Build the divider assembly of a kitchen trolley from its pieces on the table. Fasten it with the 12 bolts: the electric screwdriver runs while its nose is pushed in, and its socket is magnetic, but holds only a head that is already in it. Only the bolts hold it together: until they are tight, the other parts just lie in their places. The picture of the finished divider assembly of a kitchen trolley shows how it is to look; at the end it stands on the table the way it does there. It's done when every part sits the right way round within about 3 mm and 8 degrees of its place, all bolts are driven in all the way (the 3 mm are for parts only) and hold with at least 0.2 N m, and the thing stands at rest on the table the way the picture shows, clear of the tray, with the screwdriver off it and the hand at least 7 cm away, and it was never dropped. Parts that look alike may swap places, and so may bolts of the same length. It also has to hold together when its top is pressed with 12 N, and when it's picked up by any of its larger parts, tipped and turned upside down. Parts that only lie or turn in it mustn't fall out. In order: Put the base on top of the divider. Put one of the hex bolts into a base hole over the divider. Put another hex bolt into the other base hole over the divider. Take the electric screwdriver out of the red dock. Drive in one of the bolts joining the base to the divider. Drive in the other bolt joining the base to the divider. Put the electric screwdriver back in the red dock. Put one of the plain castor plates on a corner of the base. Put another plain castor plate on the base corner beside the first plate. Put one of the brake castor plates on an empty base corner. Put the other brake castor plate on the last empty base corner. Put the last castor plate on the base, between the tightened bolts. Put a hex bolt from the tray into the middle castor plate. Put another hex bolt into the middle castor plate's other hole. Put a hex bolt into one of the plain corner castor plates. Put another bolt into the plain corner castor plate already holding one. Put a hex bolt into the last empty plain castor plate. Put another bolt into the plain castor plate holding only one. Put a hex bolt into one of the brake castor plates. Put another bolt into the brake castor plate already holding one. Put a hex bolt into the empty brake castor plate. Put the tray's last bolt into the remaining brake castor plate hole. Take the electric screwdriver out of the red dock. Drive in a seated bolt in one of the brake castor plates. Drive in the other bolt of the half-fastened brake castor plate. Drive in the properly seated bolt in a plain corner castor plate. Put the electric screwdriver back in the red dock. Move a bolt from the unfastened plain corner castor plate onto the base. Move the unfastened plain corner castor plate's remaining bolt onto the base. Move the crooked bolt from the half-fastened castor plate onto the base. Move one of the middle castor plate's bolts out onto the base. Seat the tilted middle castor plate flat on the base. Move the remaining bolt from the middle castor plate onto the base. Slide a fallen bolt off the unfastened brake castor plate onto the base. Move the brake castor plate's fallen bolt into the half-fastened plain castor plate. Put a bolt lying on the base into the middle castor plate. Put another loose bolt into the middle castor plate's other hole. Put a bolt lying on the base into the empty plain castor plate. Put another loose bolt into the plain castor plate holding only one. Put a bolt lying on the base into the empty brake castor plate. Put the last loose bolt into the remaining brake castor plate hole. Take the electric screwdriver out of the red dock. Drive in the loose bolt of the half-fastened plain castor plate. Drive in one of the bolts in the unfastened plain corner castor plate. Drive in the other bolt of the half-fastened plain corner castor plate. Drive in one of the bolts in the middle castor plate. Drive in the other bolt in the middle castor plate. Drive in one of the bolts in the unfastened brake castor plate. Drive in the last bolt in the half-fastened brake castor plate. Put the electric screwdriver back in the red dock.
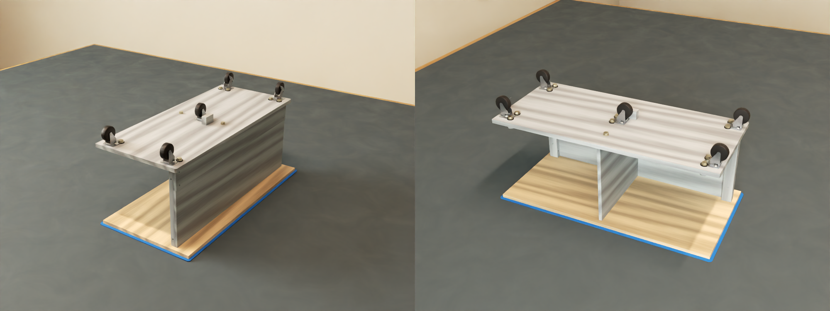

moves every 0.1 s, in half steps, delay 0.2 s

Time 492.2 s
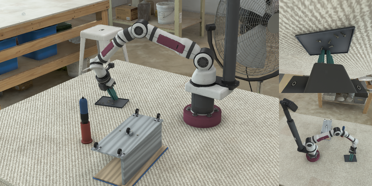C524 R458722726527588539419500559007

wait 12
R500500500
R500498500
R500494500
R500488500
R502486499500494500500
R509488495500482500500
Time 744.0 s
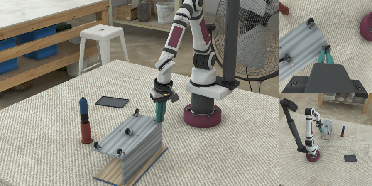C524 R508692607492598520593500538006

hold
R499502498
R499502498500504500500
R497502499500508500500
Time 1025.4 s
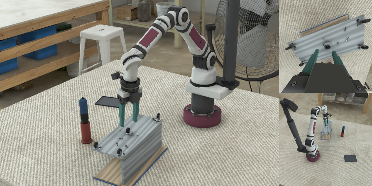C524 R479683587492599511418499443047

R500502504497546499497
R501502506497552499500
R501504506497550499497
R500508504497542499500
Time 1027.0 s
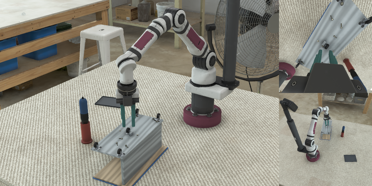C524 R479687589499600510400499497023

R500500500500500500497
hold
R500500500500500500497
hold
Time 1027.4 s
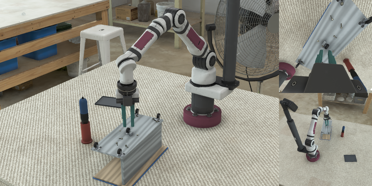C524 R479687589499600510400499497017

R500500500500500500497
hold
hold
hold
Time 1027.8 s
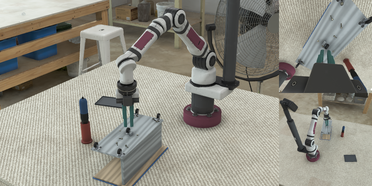C524 R479687589499600510400499497011

hold
hold
R500500500500500500503
hold
hold
hold
R500500500500500500497
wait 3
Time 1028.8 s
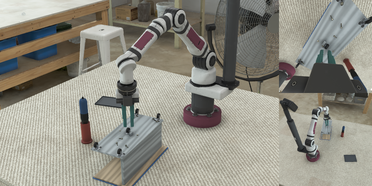C524 R479687589499600510400499497014

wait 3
R500500500500500500503
hold
hold
R500500500500500500497
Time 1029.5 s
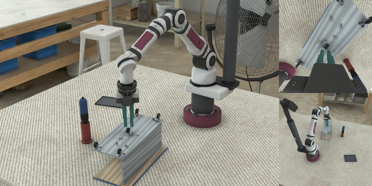C524 R479687589499600510400499497013

hold
hold
hold
hold
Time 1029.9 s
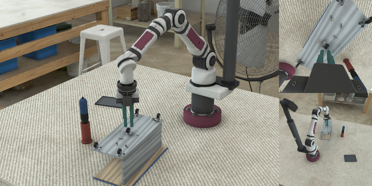C524 R479687589499600510400499497011

hold
hold
R500500500500500500503
hold
hold
hold
R500500500500500500497
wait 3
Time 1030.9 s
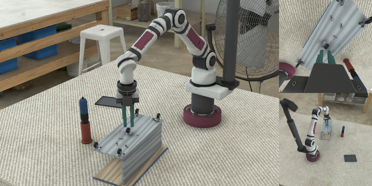C524 R479687589499600510400499497014

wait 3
R500502500500500500503
R500504500
R500508500
R500510500500500500497
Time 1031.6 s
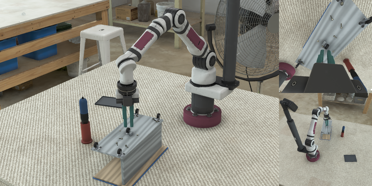C524 R479687589499600510400499497012

R500512500
R500512500
R500510500
R500508500
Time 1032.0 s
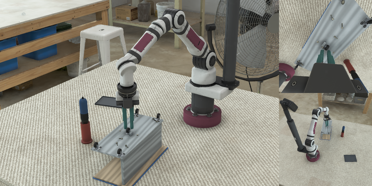C524 R479689589499600510400499497011

R500508500
R500506500
R500506500500500500503
hold
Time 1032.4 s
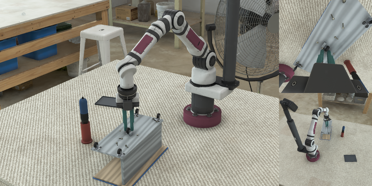C524 R479691589499599510400499497011

R500502500500500500497
hold
hold
hold
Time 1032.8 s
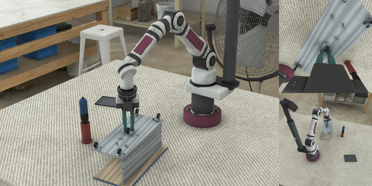C524 R479692589499599510400499497014

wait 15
R497500499
hold
R498500501
hold
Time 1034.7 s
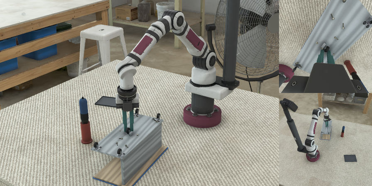C524 R479692589499599510400499497011

hold
hold
hold
hold
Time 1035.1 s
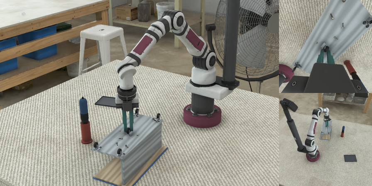C524 R479692589499599510400499497011

hold
hold
hold
hold
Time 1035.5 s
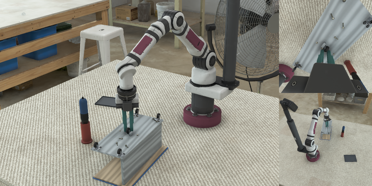C524 R479692589499599510400499497011

hold
hold
R500500500500500500497
hold
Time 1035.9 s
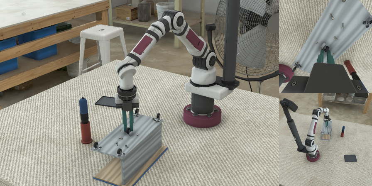C524 R479692589499599510400499497011

hold
hold
hold
hold
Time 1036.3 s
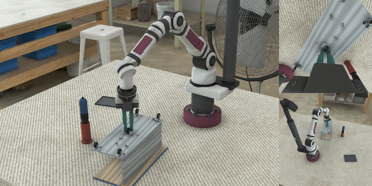C524 R479692589499599510400499497010

hold
hold
hold
hold
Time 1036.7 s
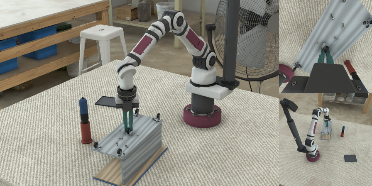C524 R479692589499600510400499497007

hold
hold
hold
hold
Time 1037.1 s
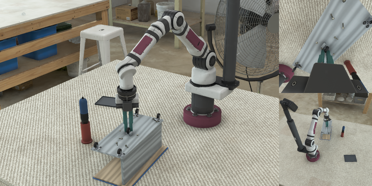C524 R479692589499600510400499497007

hold
hold
hold
hold
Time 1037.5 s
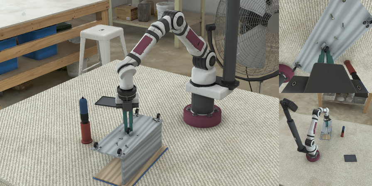C524 R479692589499600510400499497007

hold
hold
hold
hold
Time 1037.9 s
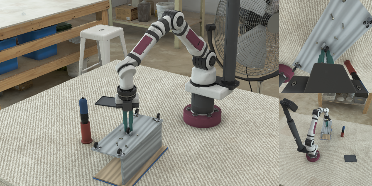C524 R479692589499600510400499497007

hold
hold
hold
hold
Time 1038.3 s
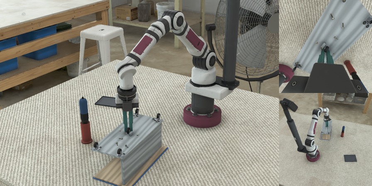C524 R479692589499600510400499497007

hold
hold
hold
hold
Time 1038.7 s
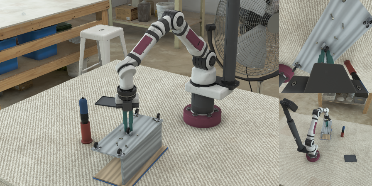C524 R479692589499600510400499497007

hold
hold
hold
hold
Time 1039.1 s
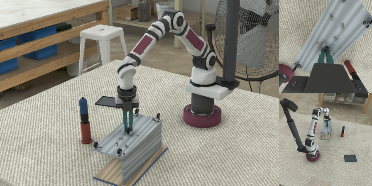C524 R479692589499600510400499497007

hold
hold
hold
hold
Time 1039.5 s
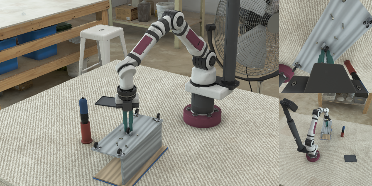C524 R479692589499600510400499497007

hold
hold
hold
hold
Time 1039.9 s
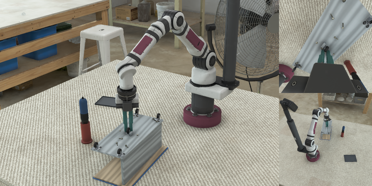C524 R479692589499600510400499497007

hold
hold
hold
hold
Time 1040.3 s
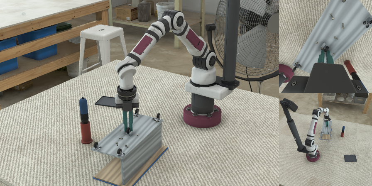C524 R479692589499599510400499497007

hold
hold
hold
hold
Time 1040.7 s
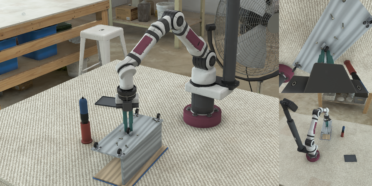C524 R479692589499599510400499497007

hold
hold
hold
hold
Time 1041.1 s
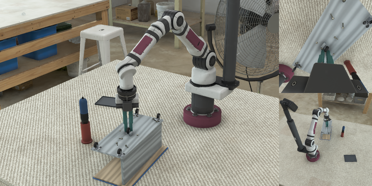C524 R479692589499599510400499497007

hold
hold
hold
hold
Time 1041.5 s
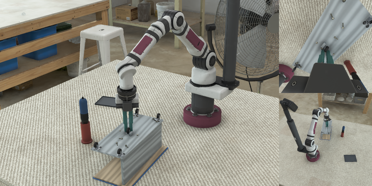C524 R479692589499599510400499497007

R500498500
hold
R500496500
R500496500
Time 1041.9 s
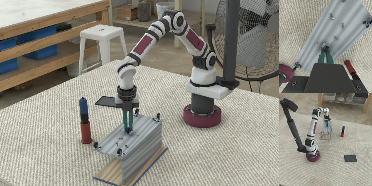C524 R479692589499599510400499497007

R500496500
R498496501
R498496501
R498496501
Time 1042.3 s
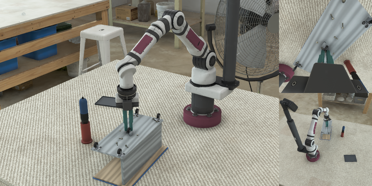C524 R479691589499600510400499497007

R500496500
R500496500
R501494502
R500494504
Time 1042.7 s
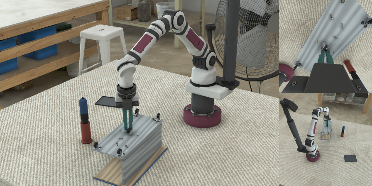C524 R478690589499600510400499497007

R499494505
R499494503
R501494502
hold
